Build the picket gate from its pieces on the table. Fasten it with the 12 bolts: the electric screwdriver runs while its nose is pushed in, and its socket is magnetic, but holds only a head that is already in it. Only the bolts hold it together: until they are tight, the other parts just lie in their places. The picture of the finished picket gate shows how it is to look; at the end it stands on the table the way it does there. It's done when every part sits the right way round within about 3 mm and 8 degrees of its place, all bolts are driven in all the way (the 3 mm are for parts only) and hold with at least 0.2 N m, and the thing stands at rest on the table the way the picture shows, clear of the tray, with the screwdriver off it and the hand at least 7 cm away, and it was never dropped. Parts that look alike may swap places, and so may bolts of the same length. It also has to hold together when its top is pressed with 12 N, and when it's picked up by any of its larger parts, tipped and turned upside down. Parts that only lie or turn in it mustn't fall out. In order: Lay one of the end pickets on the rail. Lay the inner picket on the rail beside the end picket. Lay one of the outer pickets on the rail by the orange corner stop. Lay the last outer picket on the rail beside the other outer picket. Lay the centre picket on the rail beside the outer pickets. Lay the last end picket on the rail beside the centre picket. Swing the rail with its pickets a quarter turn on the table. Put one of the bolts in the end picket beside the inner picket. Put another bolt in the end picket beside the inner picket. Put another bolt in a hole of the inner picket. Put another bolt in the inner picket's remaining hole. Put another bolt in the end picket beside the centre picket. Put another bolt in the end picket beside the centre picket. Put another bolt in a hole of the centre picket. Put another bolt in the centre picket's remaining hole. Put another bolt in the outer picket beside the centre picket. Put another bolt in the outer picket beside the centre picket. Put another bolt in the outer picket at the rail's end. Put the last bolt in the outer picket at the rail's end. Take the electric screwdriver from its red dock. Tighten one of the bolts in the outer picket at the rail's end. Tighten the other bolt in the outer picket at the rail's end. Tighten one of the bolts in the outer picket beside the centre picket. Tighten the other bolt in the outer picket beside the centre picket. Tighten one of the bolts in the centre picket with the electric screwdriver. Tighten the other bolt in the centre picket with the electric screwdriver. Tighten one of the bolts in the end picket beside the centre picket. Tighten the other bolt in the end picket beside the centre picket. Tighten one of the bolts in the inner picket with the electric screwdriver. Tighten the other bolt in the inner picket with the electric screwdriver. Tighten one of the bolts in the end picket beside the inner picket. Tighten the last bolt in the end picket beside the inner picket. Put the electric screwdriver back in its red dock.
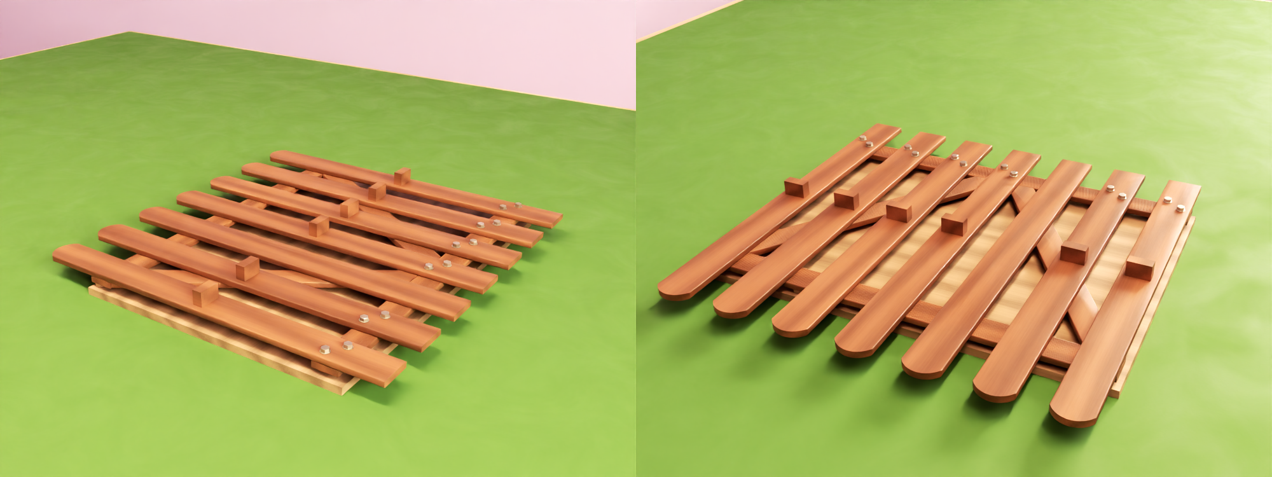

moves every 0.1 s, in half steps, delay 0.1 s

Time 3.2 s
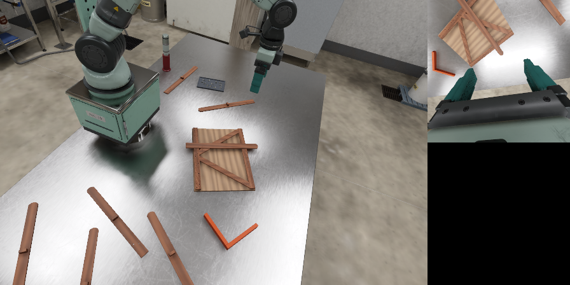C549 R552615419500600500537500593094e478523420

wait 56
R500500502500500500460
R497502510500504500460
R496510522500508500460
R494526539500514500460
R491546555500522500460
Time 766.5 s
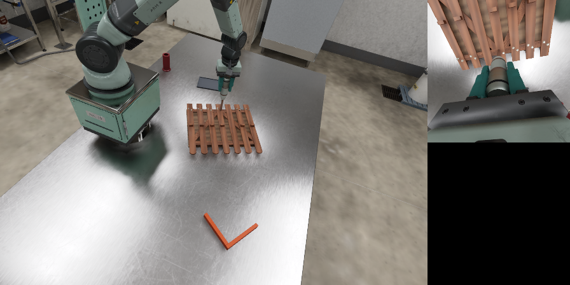C549 R532658465500600501401501489033e494537428

hold
hold
hold
hold
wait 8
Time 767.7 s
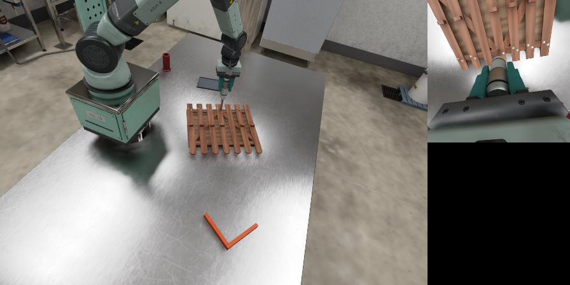C549 R532658465500600501401501489033e494537428

hold
hold
hold
hold
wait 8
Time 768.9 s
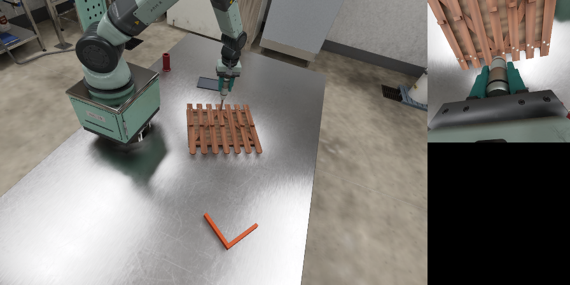C549 R532658465500600501401501489033e494537428

hold
hold
hold
hold
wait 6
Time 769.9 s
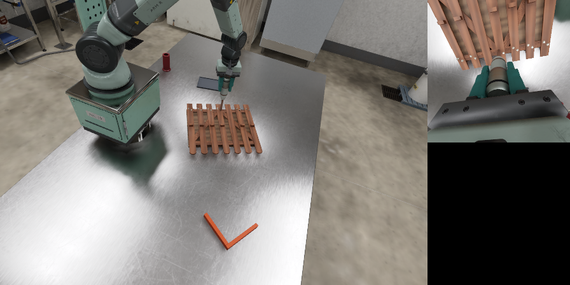C549 R532658465500600501401501489033e494537428

R498506498
R498500498
R500498496504500502500
R501500490508500501500
R500502482516500502500
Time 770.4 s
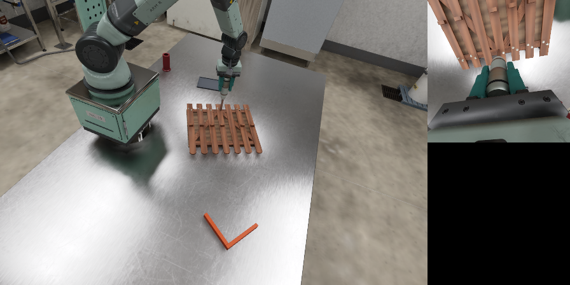C549 R532657464500600503401500489033e494536427

R502504476522500502500
R501506472526500503500
R501506474524500504500
R499508472524500504500
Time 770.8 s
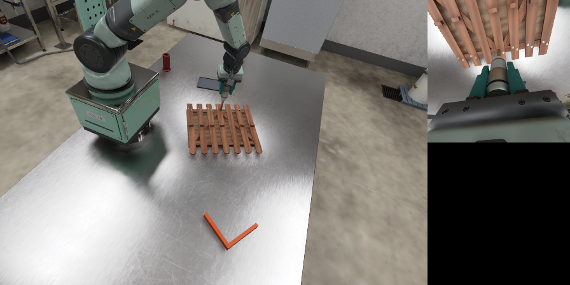C549 R533658459498598520401500489033e495538413

R499508472524500504500
R501510470524500504500
R501512472522500504500
R502510476520500504500
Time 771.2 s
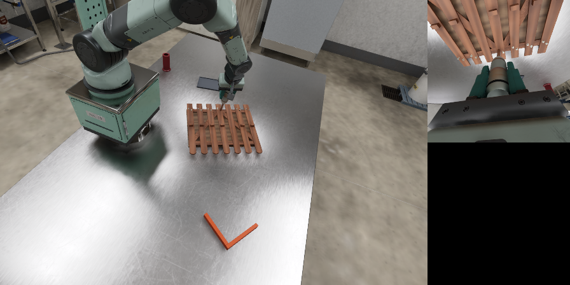C549 R533659453496593537401500489033e496545394

R500508482514500503500
R499502490506500501500
R500496496
R500492498
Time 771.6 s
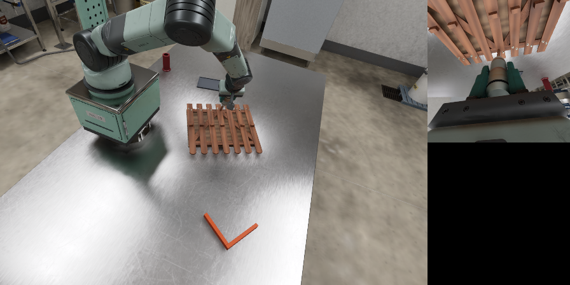C549 R533660450496589546401500490033e495552381

R502488498
R500486500
R498486504496500500500
R495484515488500499500
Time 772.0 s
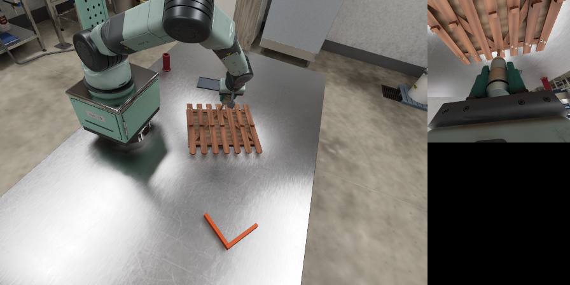C549 R533658450495589545401500490033e494550381

R494480525480500498500
R491476533474500497500
R488474541467500495500
R487476548465500495500
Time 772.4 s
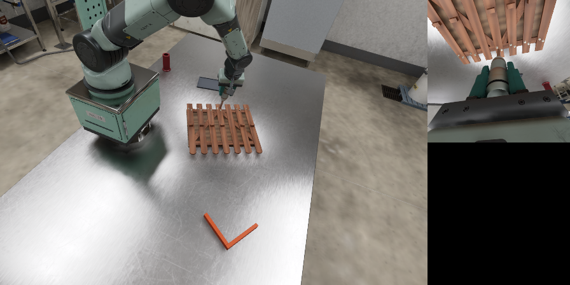C549 R532654456497595531401500490033e493541395

R488480545468500497500
R488484539472500497500
R491488531478500496500
R494492523484500498500
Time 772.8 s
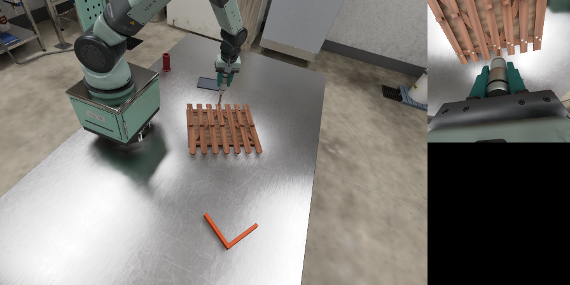C549 R529651465500600508401500490033e490533419

R497496514490500499500
R497498508494500499500
hold
hold
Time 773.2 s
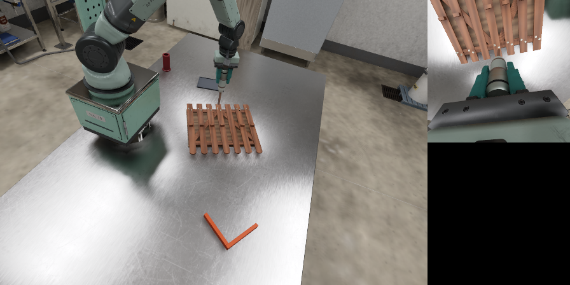C549 R528650468501600501401501490033e489532427

hold
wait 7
R500500500
R500506496
R497510492
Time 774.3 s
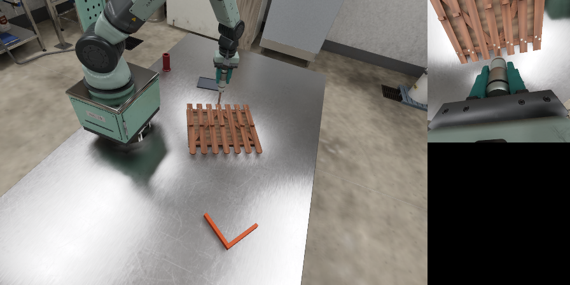C549 R528650468501600501401501490033e489532427

R497514494
R500518498
R500520500
R500518500
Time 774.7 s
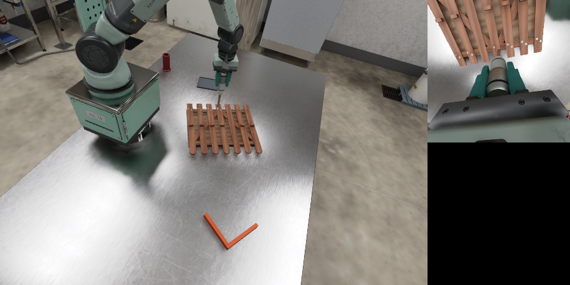C549 R528654467501600501401501490033e491533427

R500512500
hold
R500502500
R502500502
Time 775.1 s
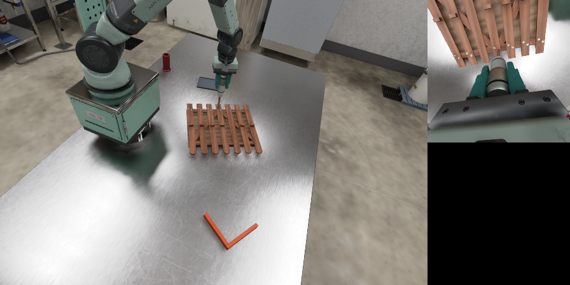C549 R528656467501600502401501490033e492534428

hold
hold
hold
R502498500500500500500
R500500500
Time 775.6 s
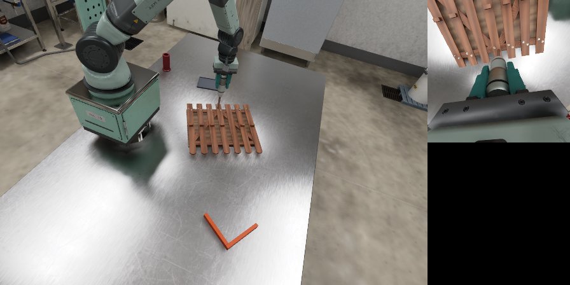C549 R528656467500600501401501490033e492535428

hold
hold
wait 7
R498502498
R498506498
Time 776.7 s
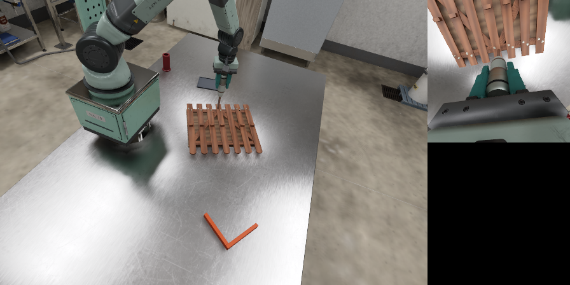C549 R528656467500600501401501490033e492535428

R498508498
hold
R498506500
R498508500
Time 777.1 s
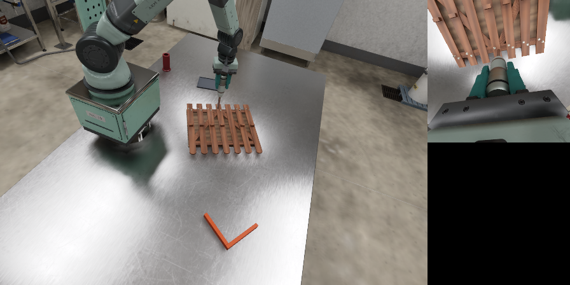C549 R528657467501600502401501490033e492535428

hold
R498508498
hold
R498508498
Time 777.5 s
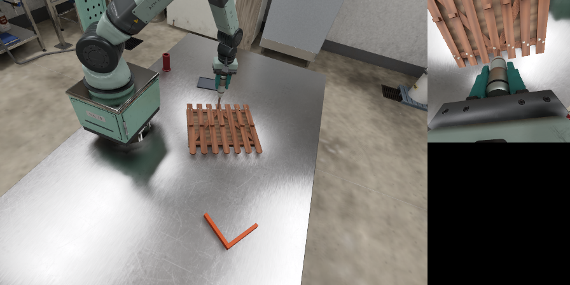C549 R528657467501600501401501490033e492535429

hold
R498508498
hold
R498510498
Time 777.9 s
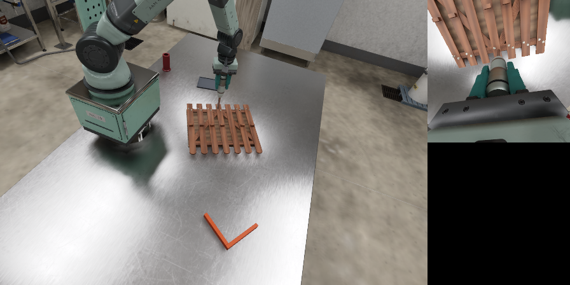C549 R528657467501600502401501490033e492535428

hold
hold
hold
hold
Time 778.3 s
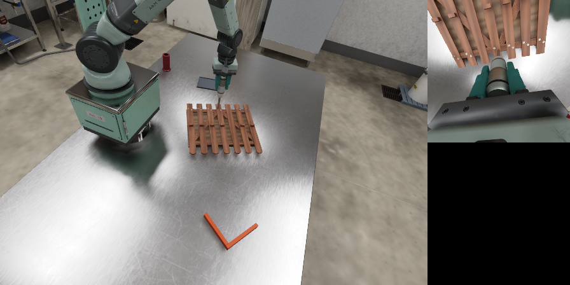C549 R528657467501600502401501490033e493535429

hold
hold
R498508498
R498510498
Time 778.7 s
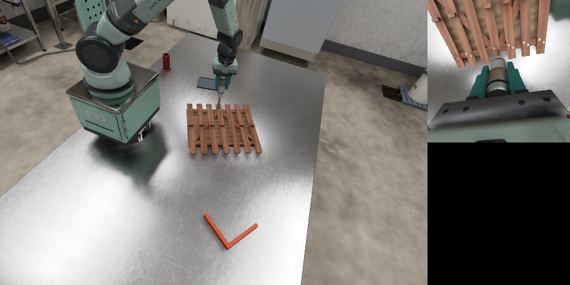C549 R528657467501600502401501490033e493535429

hold
hold
R498508498
hold
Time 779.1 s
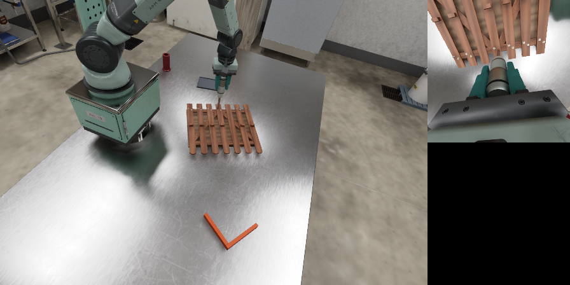C549 R528658467501600502401501490033e493535429

hold
R498510498
hold
hold
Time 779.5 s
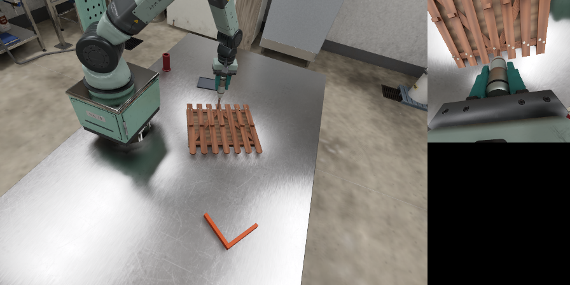C549 R528658467501600502401501490033e493535429

R498508498
hold
hold
R498510498
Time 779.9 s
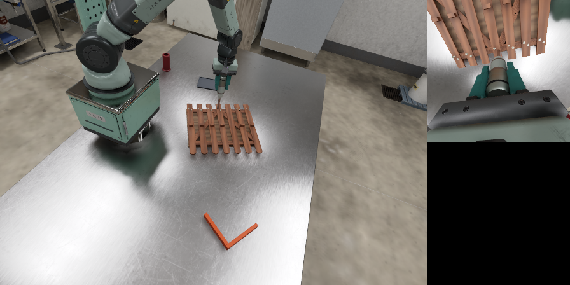C549 R528658467501600502401501490033e493535429

hold
hold
R498508498
hold
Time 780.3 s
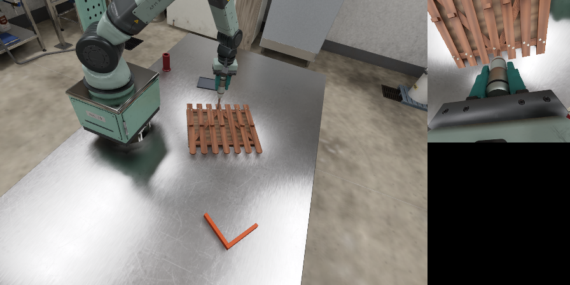C549 R528658467501600501401501490033e493535429

hold
R498510498
hold
hold
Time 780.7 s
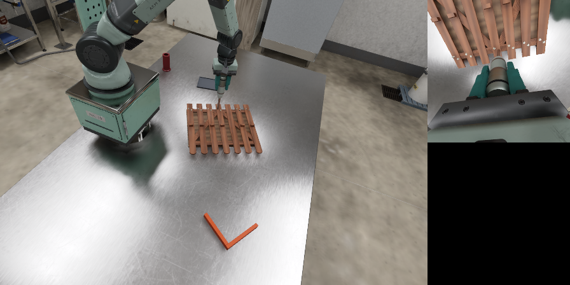C549 R528658467501600501401501490033e493536429

R498508498
hold
hold
R498508498
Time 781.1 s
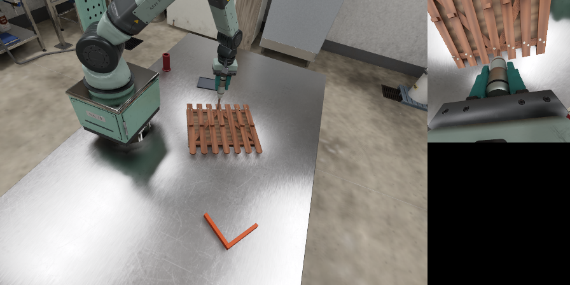C549 R528658467501600501401501490033e493536429

R498510498
hold
hold
R498508498
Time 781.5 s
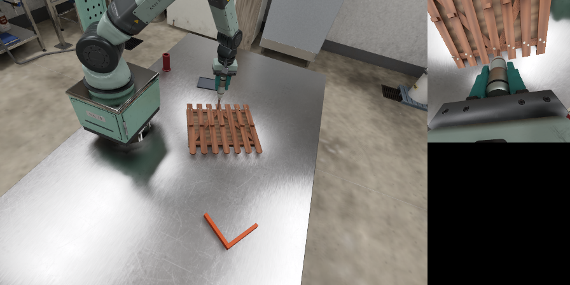C549 R528658467501600501401501490033e493536429

hold
hold
hold
hold
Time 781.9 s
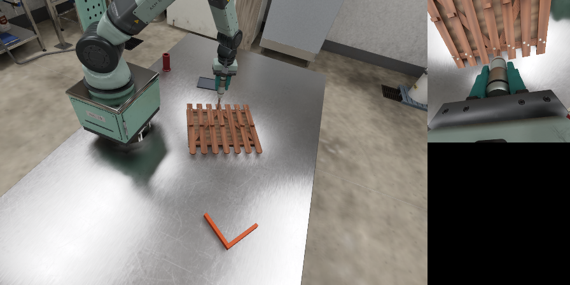C549 R528658467501600501401501490033e493536429

Re503504508
hold
hold
hold
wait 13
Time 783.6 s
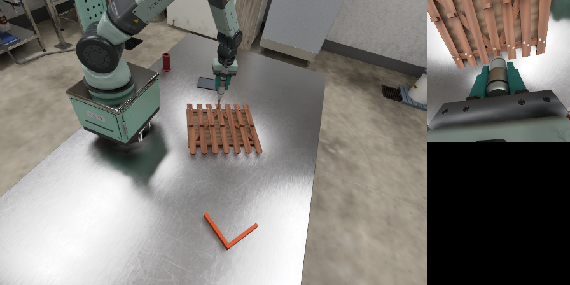C549 R528658467501600502401501490033e493535430

R498502498
R500496498500500502500
R501498492504500502500
R501502486510500503500
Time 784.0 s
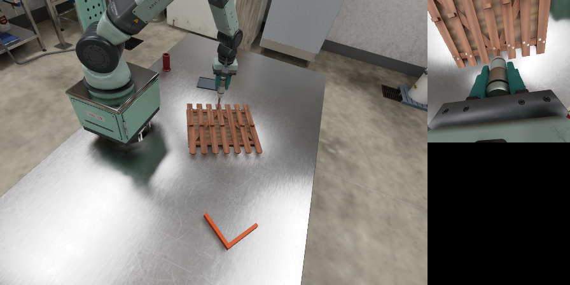C549 R528657467501600502401501490033e492535429

R502504478518500502500
R501504472522500504500
R503506470524500504500
R503508470524500504500
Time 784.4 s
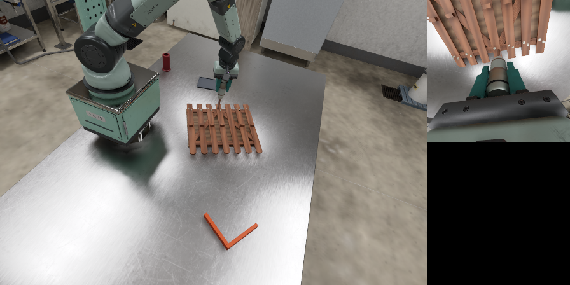C549 R529657463499599514401501489033e494536417

R503508470524500504500
R503510472522500504500
R503510472522500502500
R501510474520500502500
